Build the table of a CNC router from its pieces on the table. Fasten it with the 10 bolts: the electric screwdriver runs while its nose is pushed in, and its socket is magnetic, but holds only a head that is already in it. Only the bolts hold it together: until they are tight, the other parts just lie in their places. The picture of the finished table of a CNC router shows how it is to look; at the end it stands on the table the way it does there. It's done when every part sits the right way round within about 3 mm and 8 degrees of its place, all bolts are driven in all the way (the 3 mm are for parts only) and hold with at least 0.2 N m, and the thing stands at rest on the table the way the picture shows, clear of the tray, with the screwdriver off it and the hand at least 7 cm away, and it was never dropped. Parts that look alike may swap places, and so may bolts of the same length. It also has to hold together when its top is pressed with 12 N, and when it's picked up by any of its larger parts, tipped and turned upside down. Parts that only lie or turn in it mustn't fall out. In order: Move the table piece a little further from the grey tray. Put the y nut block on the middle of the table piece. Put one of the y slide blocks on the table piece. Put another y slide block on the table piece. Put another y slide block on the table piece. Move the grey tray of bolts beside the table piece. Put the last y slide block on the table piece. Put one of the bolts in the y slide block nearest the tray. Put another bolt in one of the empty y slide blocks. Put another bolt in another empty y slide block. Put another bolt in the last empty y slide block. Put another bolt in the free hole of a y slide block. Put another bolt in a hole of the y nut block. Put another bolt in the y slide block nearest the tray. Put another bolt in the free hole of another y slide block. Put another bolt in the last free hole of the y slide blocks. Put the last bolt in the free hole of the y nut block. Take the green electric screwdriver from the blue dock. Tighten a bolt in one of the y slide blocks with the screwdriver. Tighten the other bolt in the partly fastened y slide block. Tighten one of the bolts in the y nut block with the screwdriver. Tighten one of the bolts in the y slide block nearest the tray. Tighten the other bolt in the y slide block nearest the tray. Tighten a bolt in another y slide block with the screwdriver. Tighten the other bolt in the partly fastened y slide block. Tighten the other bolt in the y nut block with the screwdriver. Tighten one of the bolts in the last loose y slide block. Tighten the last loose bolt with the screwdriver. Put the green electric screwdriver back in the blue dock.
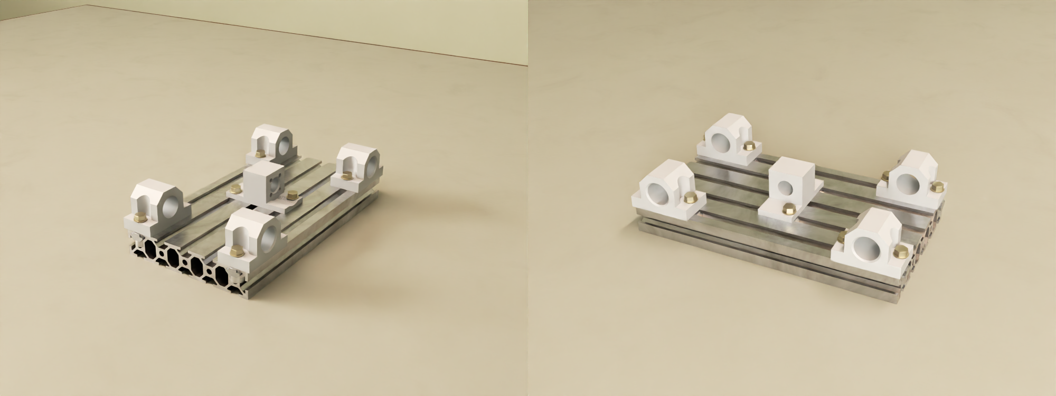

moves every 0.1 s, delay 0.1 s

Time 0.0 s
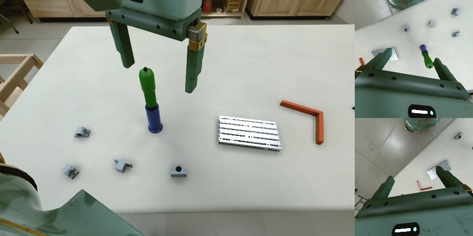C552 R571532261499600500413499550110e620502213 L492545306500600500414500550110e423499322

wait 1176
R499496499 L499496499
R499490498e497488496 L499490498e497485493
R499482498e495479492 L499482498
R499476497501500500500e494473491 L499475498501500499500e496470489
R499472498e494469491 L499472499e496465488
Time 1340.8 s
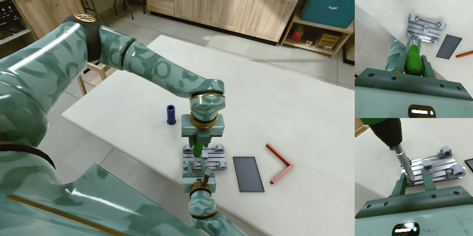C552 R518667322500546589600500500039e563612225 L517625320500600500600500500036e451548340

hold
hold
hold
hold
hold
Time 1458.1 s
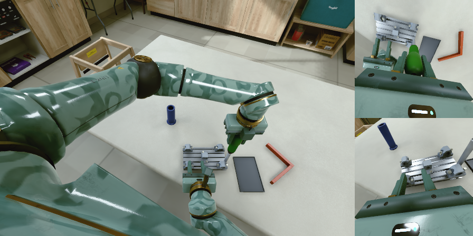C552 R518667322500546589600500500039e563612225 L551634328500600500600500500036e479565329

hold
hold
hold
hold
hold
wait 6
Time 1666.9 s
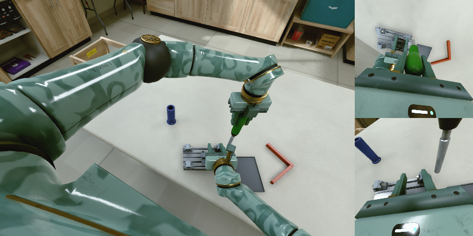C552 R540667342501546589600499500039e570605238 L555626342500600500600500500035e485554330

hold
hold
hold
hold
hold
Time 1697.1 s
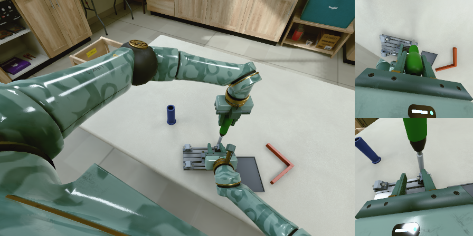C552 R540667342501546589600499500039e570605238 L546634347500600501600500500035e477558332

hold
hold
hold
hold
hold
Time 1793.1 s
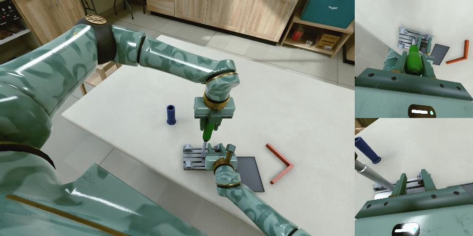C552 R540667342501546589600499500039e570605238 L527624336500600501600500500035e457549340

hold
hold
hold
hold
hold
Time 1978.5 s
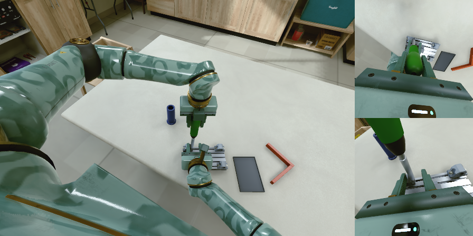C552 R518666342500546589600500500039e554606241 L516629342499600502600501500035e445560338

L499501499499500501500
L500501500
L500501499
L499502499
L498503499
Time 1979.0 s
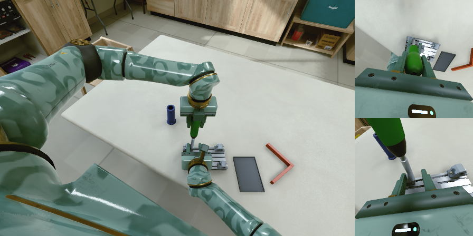C552 R518666342501546589600500500039e554606241 L516630342499600502600501500035e445561338

hold
hold
hold
L498502499
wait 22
L499503499
L499504499
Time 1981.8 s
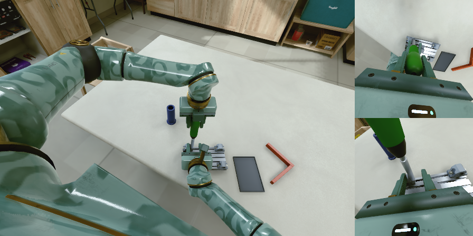C552 R518666342500546589600500500039e554606241 L516630342500600502600500499035e445561338

hold
hold
hold
L498503499
hold
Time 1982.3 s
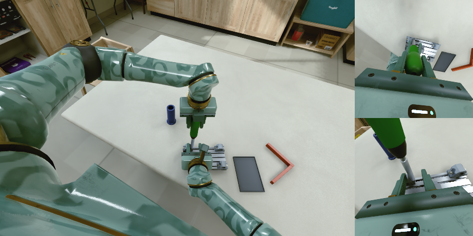C552 R518666342501546589600500500039e554606241 L516631342500600502600500500035e445561338

hold
L499504499
hold
hold
hold
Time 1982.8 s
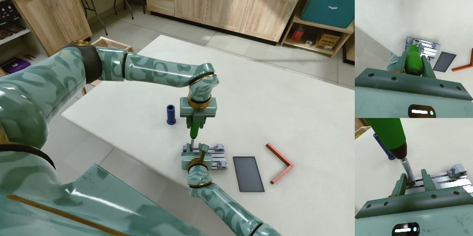C552 R518666342500546589600500500039e554606241 L516631342499600502600501500035e445561338

hold
hold
L499504499
hold
hold
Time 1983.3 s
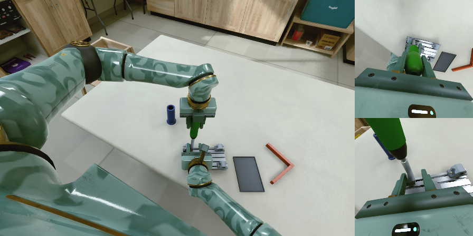C552 R518666342501546589600500500039e554606241 L516631342499600502600501500035e445561338

L498503499
hold
hold
L499504499
hold
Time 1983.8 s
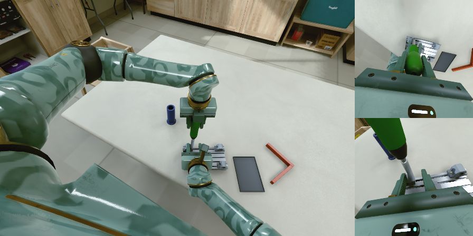C552 R518666342500546589600500500039e554606241 L516631342499600502600501500035e445561338

hold
hold
hold
hold
hold
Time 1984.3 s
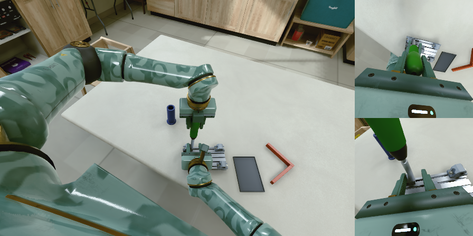C552 R518666342501546589600500500039e554606241 L516632342500600502600500500035e445561338

L499504499
hold
hold
hold
hold
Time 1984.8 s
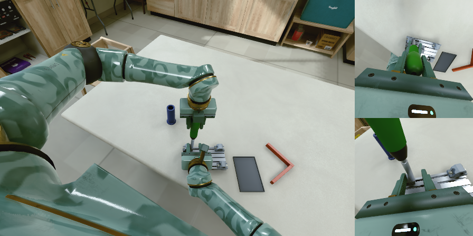C552 R518666342501546589600500500039e554606241 L516632342499600502600501499035e445561338

L498504499
hold
hold
hold
L499504500
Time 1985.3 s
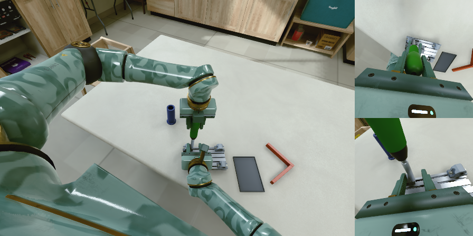C552 R518666342501546589600500500039e554606241 L516632342500600502600500500035e445562337

hold
hold
L498503499
hold
L498504499
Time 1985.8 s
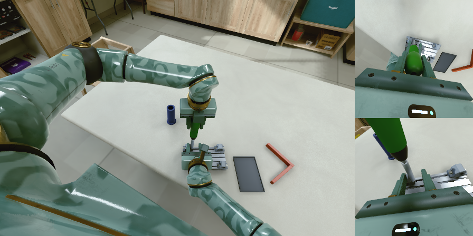C552 R518666342501546589600500500039e554606241 L516632342499600501600501501035e445562337

hold
hold
hold
hold
hold
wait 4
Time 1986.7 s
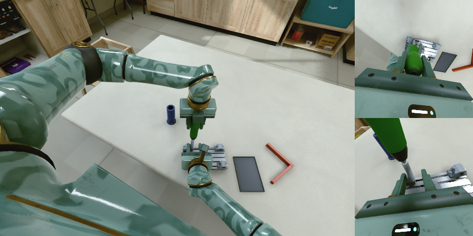C552 R518666342501546589600500500039e554606241 L516632342499600501600501500035e445562337

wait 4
L499502499
L499496499
L499489499
L498482499
L499474499
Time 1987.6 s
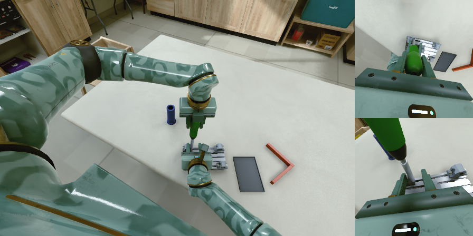C552 R517664345500546589600500500039e554604244 L515628344499600501600501500035e444559340

L499476499
L499479501
L498480503
L496482507
L493487516
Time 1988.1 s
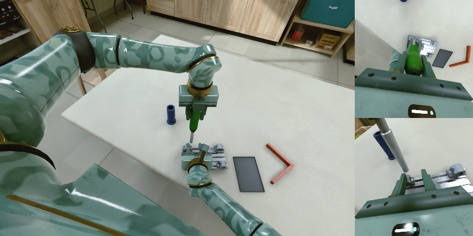C552 R517664345500546589600500500039e554604244 L514615346499600501600501500035e442551342

L491492521
L492494518
L495496511
L497497505
hold
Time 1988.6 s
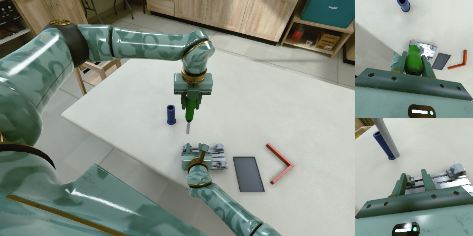C552 R518666342500546589600500500039e554606241 L511615351499600501600501499035e440551339

L500499500500500499500
hold
hold
hold
hold
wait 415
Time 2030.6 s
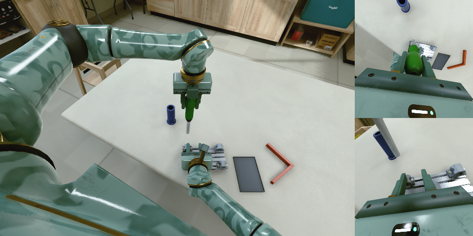C552 R518666342500546589600500500039e554606241 L511615352500600501600500499035e440551339

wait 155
R500498498
R500491497
R500483495
R500478491
R501475485
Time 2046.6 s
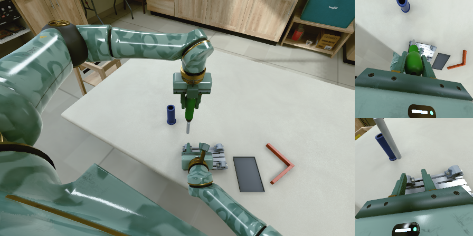C552 R517659343500547588600499500039e559605240 L511612354500600501600500500035e439549342

R502470478
R505469474
R511471472e526503477
R521478472
R532486474
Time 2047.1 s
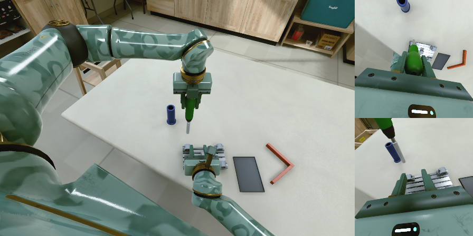C552 R521648329501547588600499500039e569610228 L511615351500600501600500499035e440551339

R539492476
R542493475
R542494476
R542495478
R540495480
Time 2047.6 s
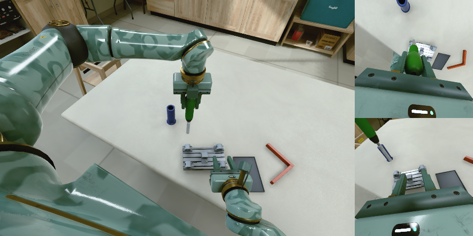C552 R541643315501547588600499500039e589606213 L511615351500600501600500499035e440551339

R536494481
R530494483
R521495488
R512497494
hold
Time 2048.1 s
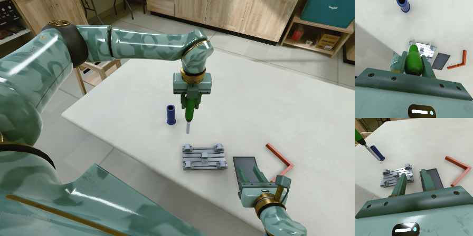C552 R559640305500547588600500500039e603598201 L511615352500600501600500499035e440551339

hold
R500500499
hold
hold
hold
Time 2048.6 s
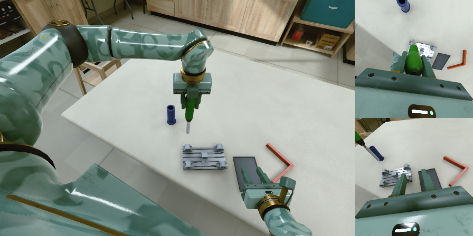C552 R560640305501547588600499500039e603597201 L511615352500600501600500499035e440551339

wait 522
L499497501
L497494506
L494491513
L489487520
L485484526
L482485531
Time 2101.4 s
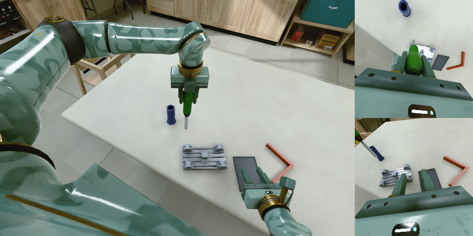C552 R560640305501547588600499500039e603598201 L509612357500600501600500499035e438549340

L480489534
L478492537
L478495535
L480498531
L484501525
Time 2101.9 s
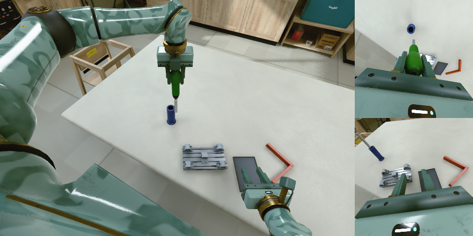C552 R560640305501547588600499500039e603598201 L497607378500600501600500499035e434545339

L490505516
L495506509
L498503503
L500500500501500500500
hold
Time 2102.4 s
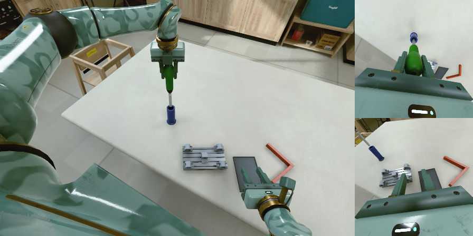C552 R559638307500547588600499500039e603595204 L492607387500600501600500500035e434543342

hold
hold
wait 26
L499502500
L499507501
L500511501
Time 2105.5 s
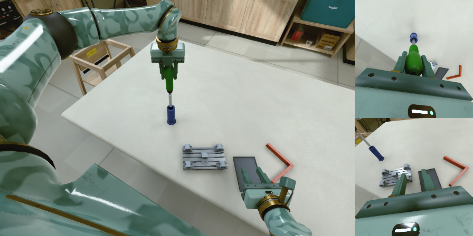C552 R560640305501547588600499500039e603598201 L493611385500600502600500499035e435547339

L500513501
L500514501
L500517500
L501521500
L501526500
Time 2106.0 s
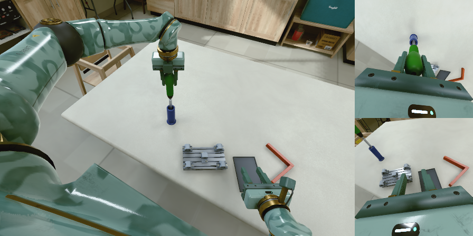C552 R560640305501547588600499500039e603598201 L493620385500600502600500500035e436550339

L501526500
L500525500
L500520500
L500516499
L500512499
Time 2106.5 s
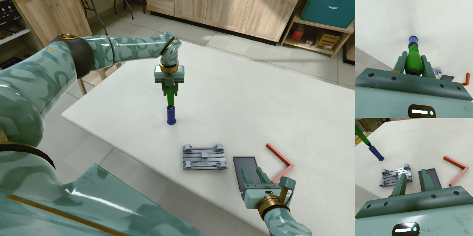C552 R560640305501547588600499500039e603598201 L493634386500600502600500500035e440559338

L500510498
L499510498
L499510499
hold
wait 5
L500510499499500500520
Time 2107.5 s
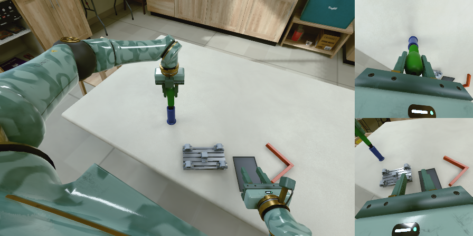C552 R560640305501546589600499500039e603598202 L493635386500600503600500500035e441559338

L500511499
hold
L499499499
hold
hold
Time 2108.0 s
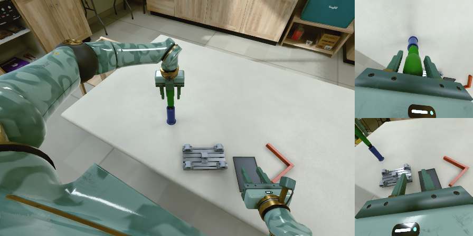C552 R559637307500547588600499500039e603595204 L492636388500600502600500500055e441558339

hold
L500500500
hold
hold
hold
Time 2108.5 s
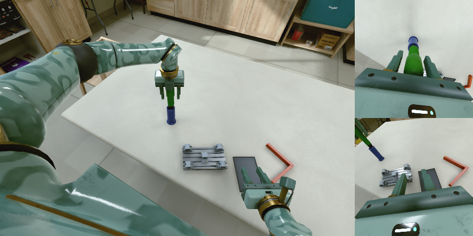C552 R560640305501547588600499500039e603597201 L493638385500600502600500500055e441560337

hold
L500499500
L500492499
L501484499
L501477500
L501473500
L500471500
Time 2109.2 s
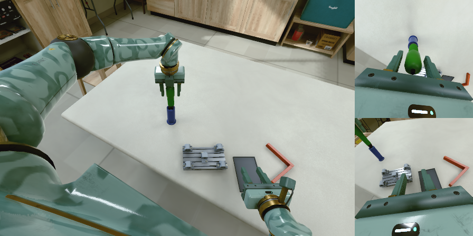C552 R560640305501547588600499500039e603598201 L494632385500600502600500500055e440557338

L500470499
L500470499
L499472499
L500476500
L501481500
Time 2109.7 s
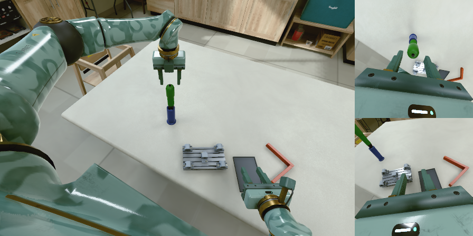C552 R560640305501547588600499500039e603598201 L493615385500600502600500500055e436548339

L500489499
hold
hold
L500500500
hold
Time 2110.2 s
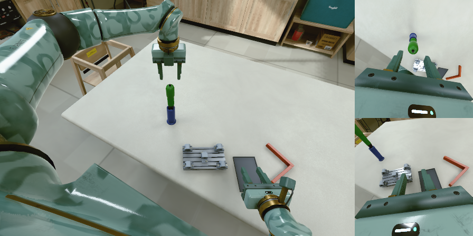C552 R560640305501547588600499500039e603598201 L494611385500600502600500500055e436546340

hold
hold
hold
hold
hold
